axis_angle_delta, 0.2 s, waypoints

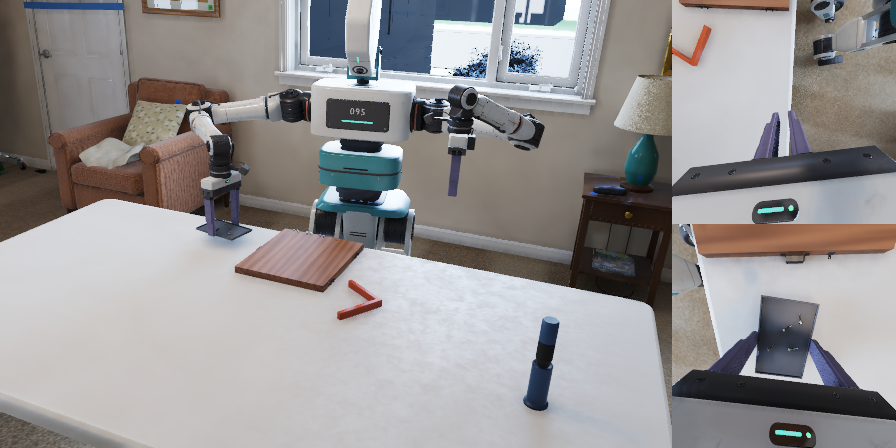R 394 -363 47, 1 1 -100, 94 -34 0, 96. L 390 320 235, 0 0 -100, -100 0 0, 16. Base. Camera 2025 326 767, -91 -19 -37, -21 98 3

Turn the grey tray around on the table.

right position: -0.1 0.0 0.3; rotation: -0.26 -0.94 -0.21 0.2; gripper: 8.2
left position: 0.0 0.0 0.0
base: 0.0 0.0 0.0
